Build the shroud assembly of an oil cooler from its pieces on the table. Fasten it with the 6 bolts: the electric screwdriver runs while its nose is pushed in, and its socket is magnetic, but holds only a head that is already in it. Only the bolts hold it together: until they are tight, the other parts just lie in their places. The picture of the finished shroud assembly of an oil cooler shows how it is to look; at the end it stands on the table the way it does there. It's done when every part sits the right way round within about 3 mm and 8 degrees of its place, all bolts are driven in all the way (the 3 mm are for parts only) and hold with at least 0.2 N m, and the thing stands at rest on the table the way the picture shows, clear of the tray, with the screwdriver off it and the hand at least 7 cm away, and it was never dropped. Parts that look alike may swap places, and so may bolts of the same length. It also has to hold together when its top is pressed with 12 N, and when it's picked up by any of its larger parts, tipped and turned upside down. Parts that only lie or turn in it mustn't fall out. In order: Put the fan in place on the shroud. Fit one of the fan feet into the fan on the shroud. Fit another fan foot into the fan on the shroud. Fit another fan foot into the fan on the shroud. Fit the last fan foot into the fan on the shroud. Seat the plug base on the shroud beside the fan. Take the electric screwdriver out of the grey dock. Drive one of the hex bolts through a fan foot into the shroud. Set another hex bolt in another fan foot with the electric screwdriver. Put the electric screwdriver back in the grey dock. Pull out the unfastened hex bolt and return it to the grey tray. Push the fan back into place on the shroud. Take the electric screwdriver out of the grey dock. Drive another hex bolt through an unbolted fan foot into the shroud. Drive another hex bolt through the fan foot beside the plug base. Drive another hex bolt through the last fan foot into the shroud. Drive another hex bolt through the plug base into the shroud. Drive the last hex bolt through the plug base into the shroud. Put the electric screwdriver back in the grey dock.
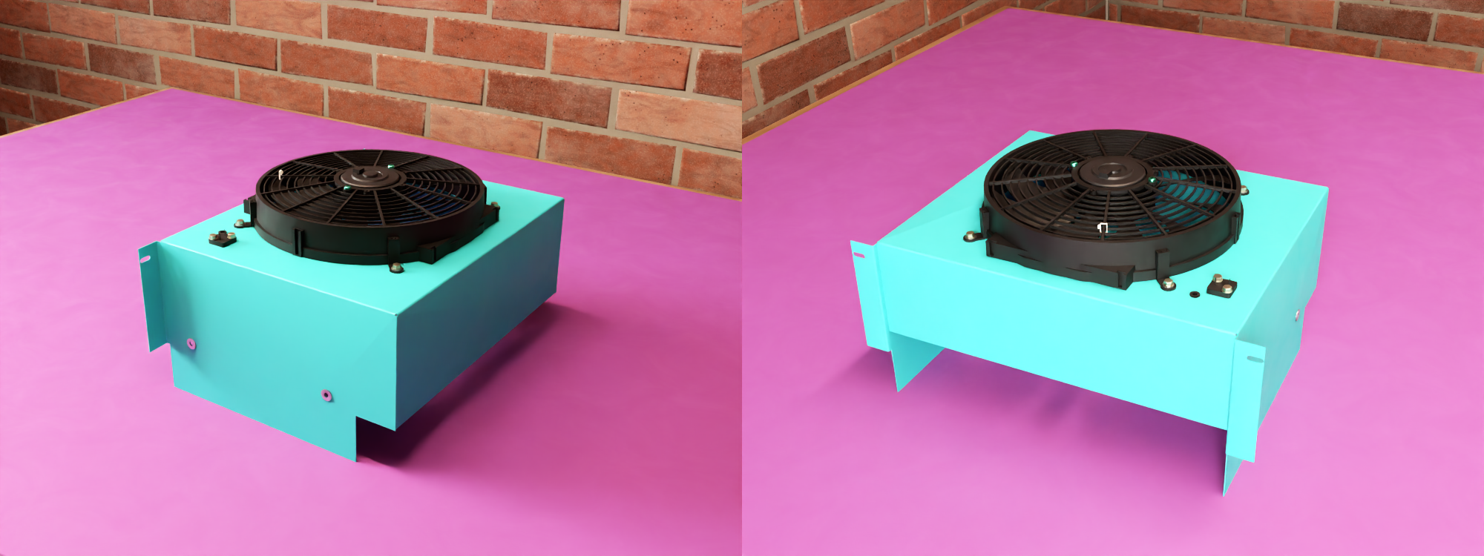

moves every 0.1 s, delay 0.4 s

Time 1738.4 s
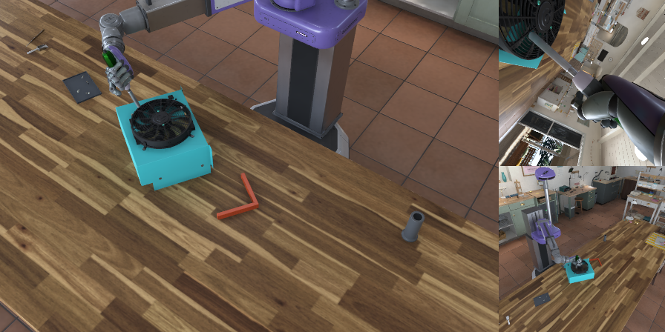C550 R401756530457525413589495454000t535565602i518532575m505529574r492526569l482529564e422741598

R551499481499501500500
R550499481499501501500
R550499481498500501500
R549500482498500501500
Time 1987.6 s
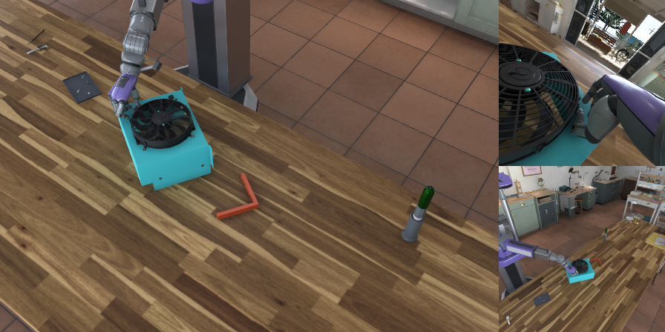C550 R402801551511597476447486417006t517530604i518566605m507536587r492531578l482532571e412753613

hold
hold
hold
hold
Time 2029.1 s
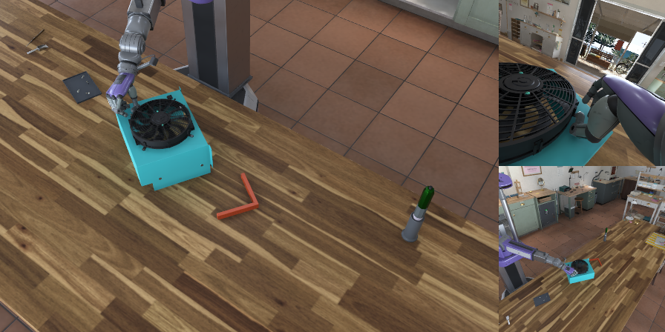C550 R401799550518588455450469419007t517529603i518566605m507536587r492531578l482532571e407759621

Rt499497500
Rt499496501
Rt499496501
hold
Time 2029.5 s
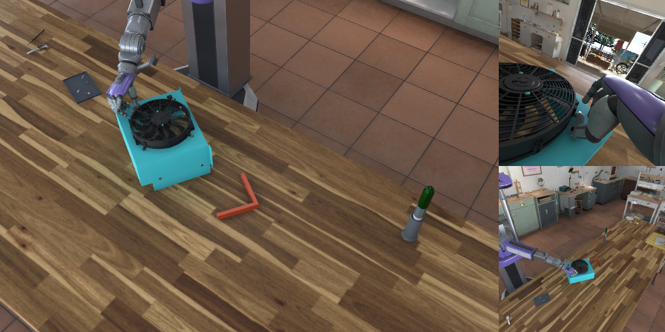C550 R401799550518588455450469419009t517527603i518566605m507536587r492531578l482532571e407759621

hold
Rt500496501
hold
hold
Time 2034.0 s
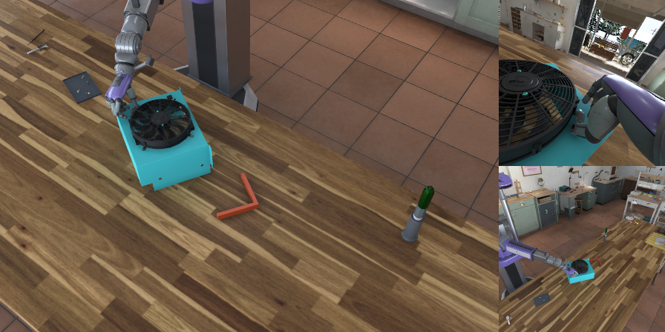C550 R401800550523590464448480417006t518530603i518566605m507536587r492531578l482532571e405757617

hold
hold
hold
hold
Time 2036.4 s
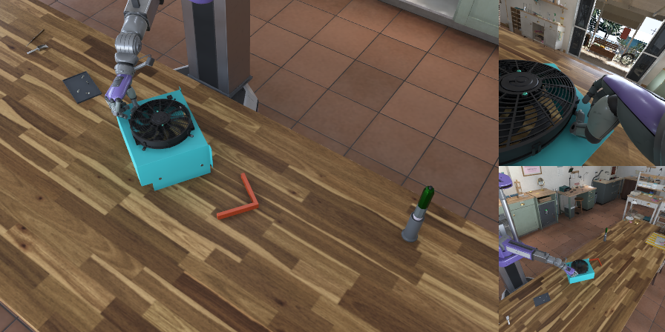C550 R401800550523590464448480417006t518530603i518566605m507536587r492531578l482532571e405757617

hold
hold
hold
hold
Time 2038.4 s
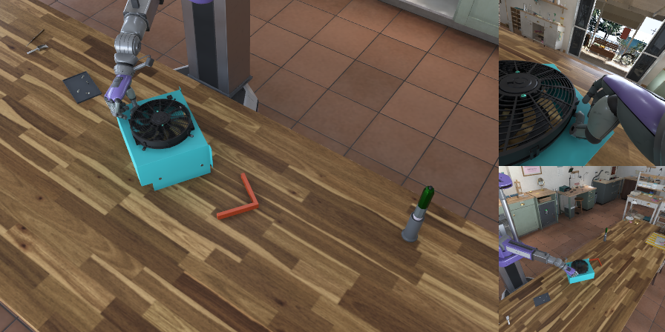C550 R401800550523590464448480417008t517528603i518566605m507536587r492531578l482532571e405757617

hold
R499500500
hold
R500499501
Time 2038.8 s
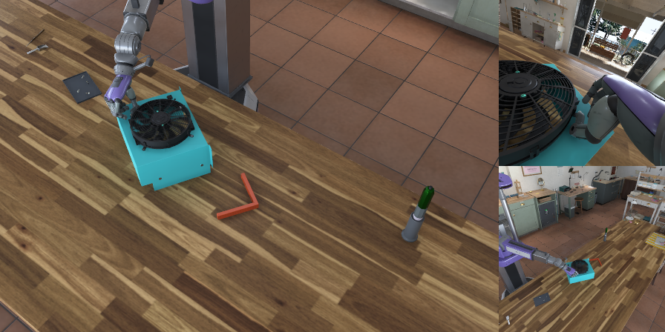C550 R401800550523590464448480417008t518528603i518566605m507536587r492531578l482532571e405757617

R500499501t499500500
hold
hold
hold
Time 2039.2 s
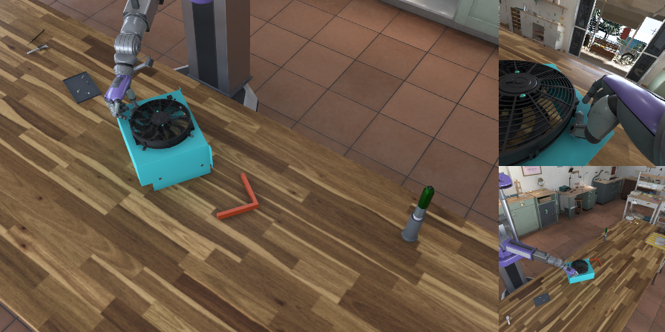C550 R401800549523590464448480417008t518528603i518566605m507536587r492531578l482532571e405757617

hold
hold
hold
hold
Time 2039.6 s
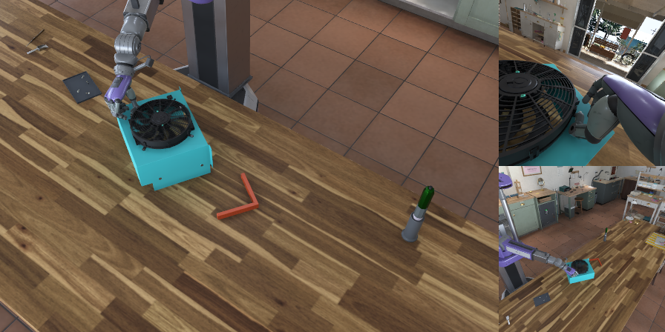C550 R401800549523590464448480417008t518528603i518566605m507536587r492531578l482532571e405757616

hold
hold
hold
hold
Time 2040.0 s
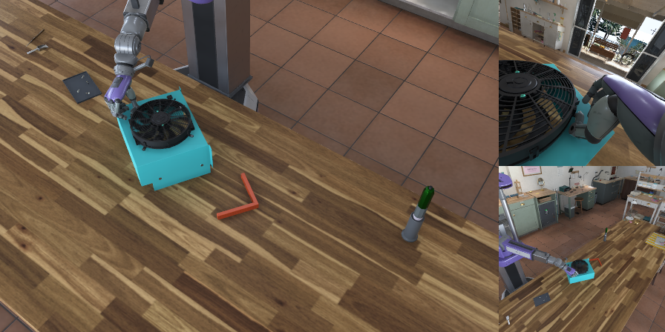C550 R401800549523590464448480417008t518528603i518566605m507536587r492531578l482532571e405757616

hold
hold
R499499500
hold
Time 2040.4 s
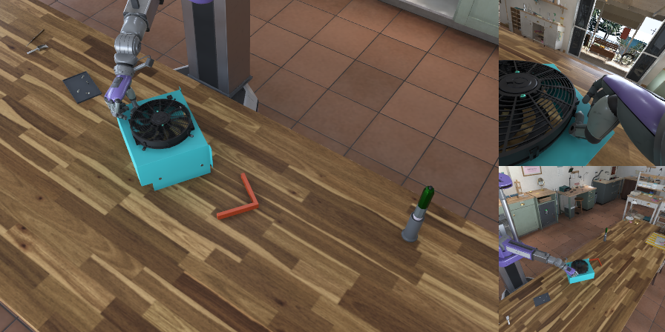C550 R401800549523590464448480417008t518528603i518566605m507536587r492531578l482532571e405757616

hold
Rt499501499
hold
hold
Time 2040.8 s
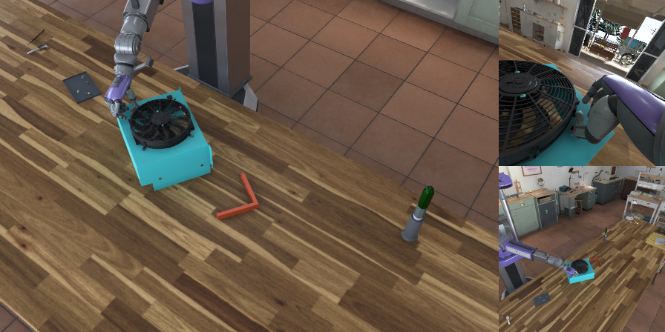C550 R401800549523590464448480417008t518528603i518566605m507536587r492531578l482532571e405757616

hold
hold
hold
hold
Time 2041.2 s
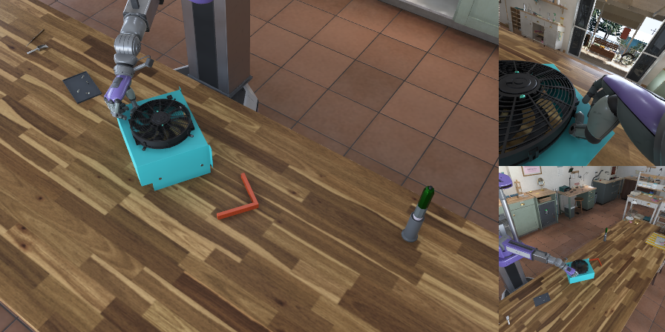C550 R401800549523590464448480417008t518528603i518566605m507536587r492531578l482532571e405757616

hold
hold
hold
hold
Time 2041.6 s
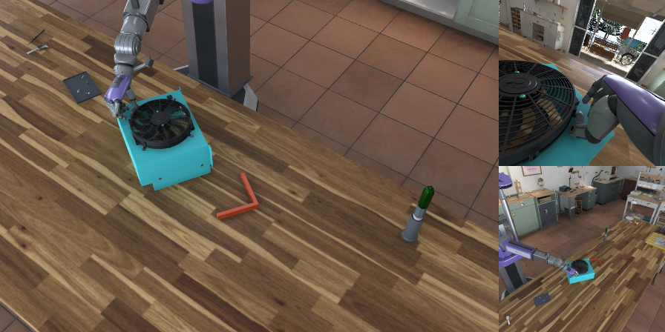C550 R401800549523590464448480417008t518528603i518566605m507536587r492531578l482532571e405757616

hold
hold
hold
hold
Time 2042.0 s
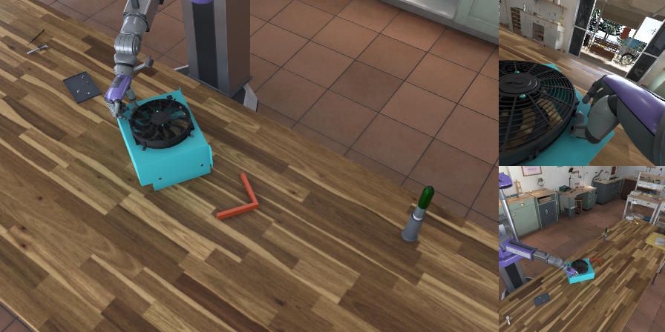C550 R401800549523590464448480417008t518528603i518566605m507536587r492531578l482532571e405757616

hold
hold
hold
hold
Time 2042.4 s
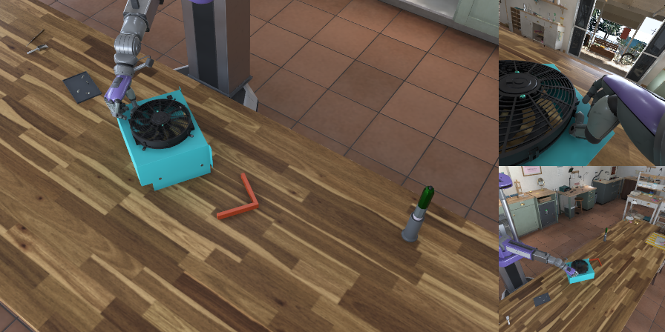C550 R401800549523590464448480417008t518528603i518566605m507536587r492531578l482532571e405757616

hold
hold
hold
hold
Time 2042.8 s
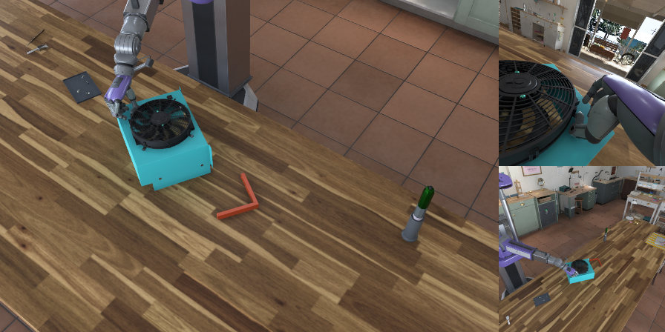C550 R401800549523590464448480417008t518528603i518566605m507536587r492531578l482532571e405757616

hold
hold
hold
hold
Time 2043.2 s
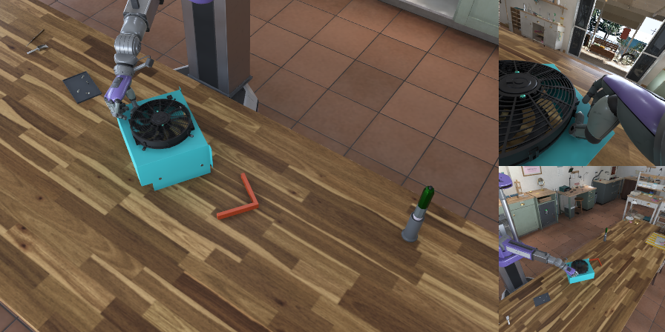C550 R401800549523590464448480417008t518528603i518566605m507536587r492531578l482532571e405757616

hold
hold
hold
hold
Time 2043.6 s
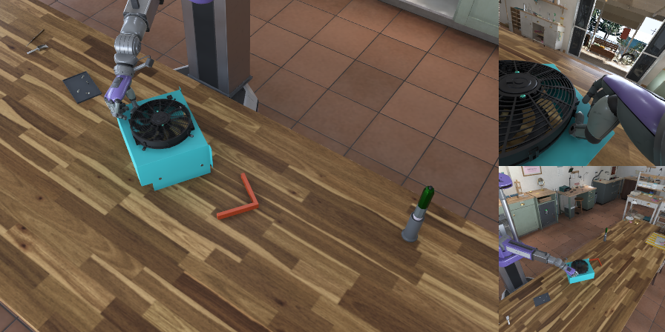C550 R401800549523590464448480417008t518528603i518566605m507536587r492531578l482532571e405757616

hold
hold
hold
hold
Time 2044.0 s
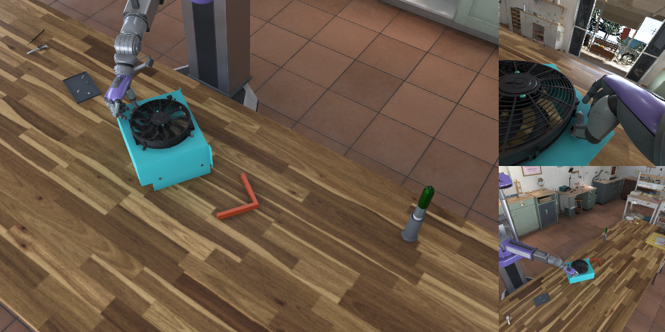C550 R401800549523590464448480417008t518528603i518566605m507536587r492531578l482532571e405757616

hold
hold
hold
hold
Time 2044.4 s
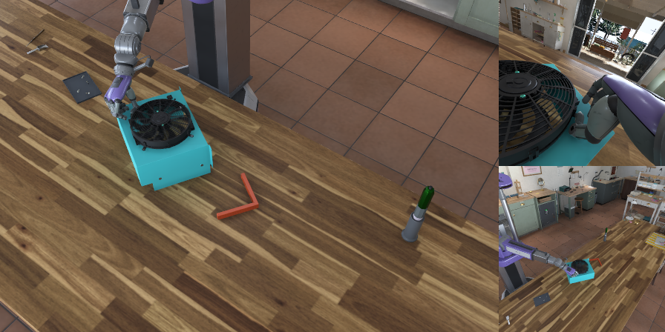C550 R401800549523590464448480417008t518528603i518566605m507536587r492531578l482532571e405757616

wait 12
R499499501498500501500
hold
hold
hold
hold
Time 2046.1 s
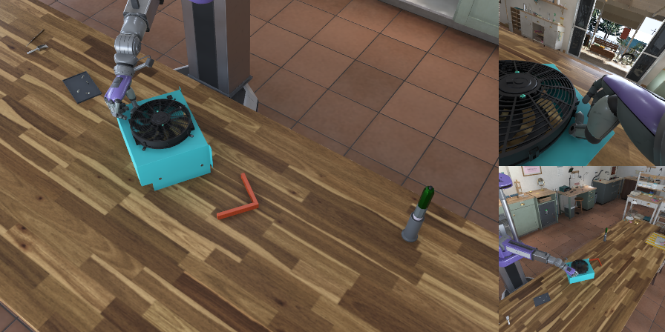C550 R401800549523590463448479417009t518528603i518566605m507536587r492531578l482532571e405757617

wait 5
R500499500498500501500
hold
R500499501498500501500
R499500501
hold
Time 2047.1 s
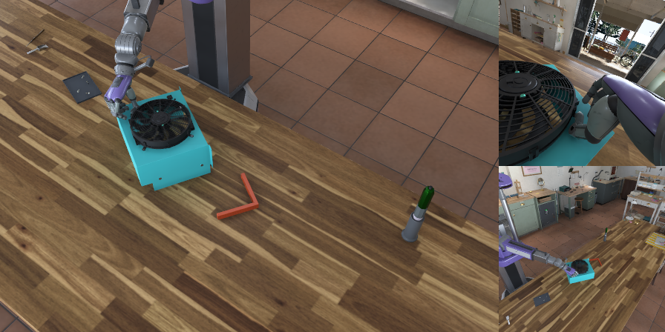C550 R401800549522590462449478417009t518528603i518566605m507536587r492531578l482532571e406758617

hold
Rt498502499
hold
hold
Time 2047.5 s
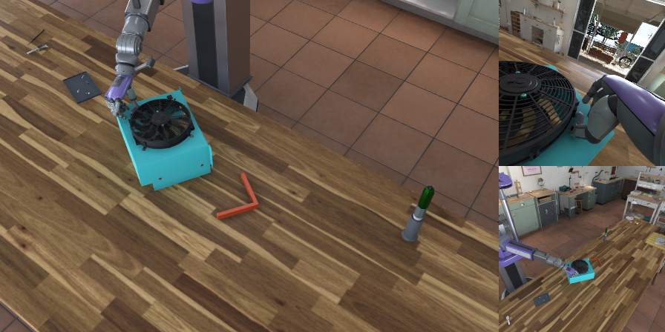C550 R401800549521590461449476418008t518528604i518566605m507536587r492531578l482532571e406758617

hold
R499499500498499501500
hold
R499499500498500501500t498501499
hold
Rt498501499
hold
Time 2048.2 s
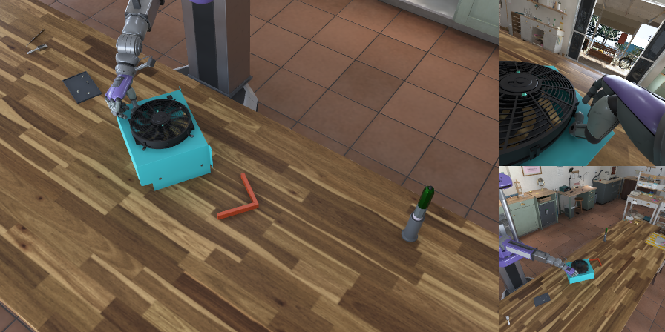C550 R401800549521589460450475417008t518528604i518566605m507536587r492531578l482532571e406758618

hold
hold
hold
hold
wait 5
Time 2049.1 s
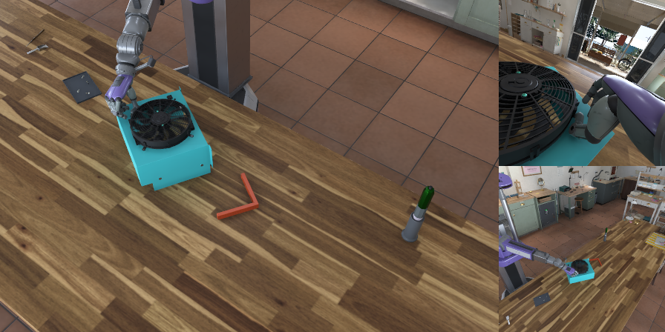C550 R401799549520589459449474418008t518528604i518566605m507536587r492531578l482532571e406759618

hold
hold
hold
hold
hold
hold
hold
hold
hold
Rt498502499
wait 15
R498499500498500501500
hold
hold
R499500500499500500500
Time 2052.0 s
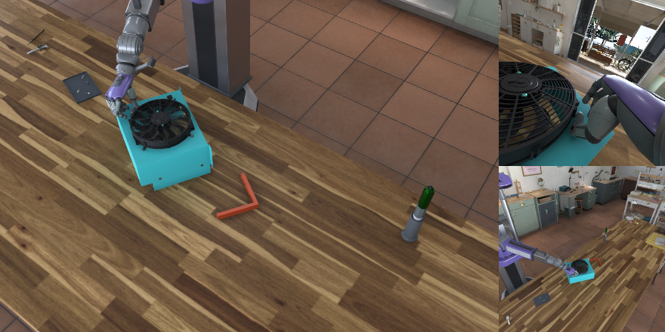C550 R401799549520589459449474418008t518528604i518566605m507536587r492531578l482532571e406759618

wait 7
R499499500499500501500
R499499501498500501500
R499499501497500501500
hold
